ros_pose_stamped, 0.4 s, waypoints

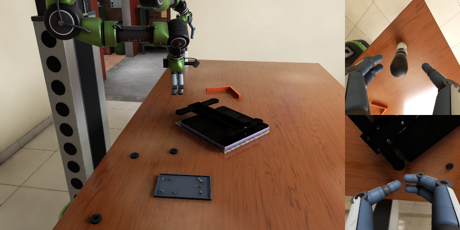R 333 -41 126, 2 -5 -100, 34 -94 5, 5, tips 0 -11 129, 12 11 130, -12 11 130. L 169 784 184, -1 1 -100, 65 76 0, 83, tips 0 51 145, 12 -50 147, -12 -50 146. Base. Camera 600 -1011 511, -25 87 -42, 96 27 -2
right_pose: {position: {x: 0.3334, y: -0.0411, z: 0.1263}, orientation: {x: 0.985, y: 0.173, z: 0.005, w: 0.024}}
right_gripper: {position: 0.0047}
right_thumb: {thumb_x: 0.0000, thumb_y: -0.0111, thumb_z: 0.1287}
right_index: {index_x: 0.0115, index_y: 0.0106, index_z: 0.1301}
right_middle: {middle_x: -0.0115, middle_y: 0.0107, middle_z: 0.1301}
left_pose: {position: {x: 0.1686, y: 0.7841, z: 0.1845}, orientation: {x: -0.345, y: -0.939, z: -0.001, w: 0.005}}
left_gripper: {position: 0.0835}
left_thumb: {thumb_x: 0.0000, thumb_y: 0.0510, thumb_z: 0.1455}
left_index: {index_x: 0.0115, index_y: -0.0496, index_z: 0.1466}
left_middle: {middle_x: -0.0115, middle_y: -0.0497, middle_z: 0.1464}
base: {forward: 0.0000, left: 0.0000, turn_left: 0.000}

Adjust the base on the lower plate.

right_pose: {position: {x: 0.3333, y: -0.0409, z: 0.1262}, orientation: {x: 0.985, y: 0.173, z: 0.005, w: 0.024}}
right_gripper: {position: 0.0048}
right_thumb: {thumb_x: 0.0000, thumb_y: -0.0113, thumb_z: 0.1283}
right_index: {index_x: 0.0115, index_y: 0.0103, index_z: 0.1299}
right_middle: {middle_x: -0.0115, middle_y: 0.0104, middle_z: 0.1299}
left_pose: {position: {x: 0.1676, y: 0.7834, z: 0.2637}, orientation: {x: -0.344, y: -0.939, z: 0.001, w: 0.005}}
left_gripper: {position: 0.1062}
left_thumb: {thumb_x: 0.0000, thumb_y: 0.0642, thumb_z: 0.1456}
left_index: {index_x: 0.0115, index_y: -0.0629, index_z: 0.1468}
left_middle: {middle_x: -0.0115, middle_y: -0.0630, middle_z: 0.1466}
base: {forward: 0.0000, left: -0.0001, turn_left: 0.000}
